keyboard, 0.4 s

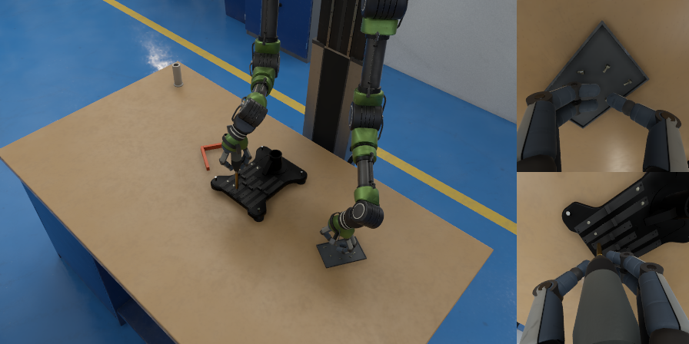R -56 1163 1182, 5 100 5, 93 -7 35, 19, tips 0 -23 145, 12 13 146, -12 13 146. L 290 1310 938, 0 100 0, -82 0 57, 9, tips 0 14 129, 12 -12 130, -12 -13 130. Base. Camera 1330, 1 71 70, 100 -2 0

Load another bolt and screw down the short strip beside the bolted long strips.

R> f5 x15
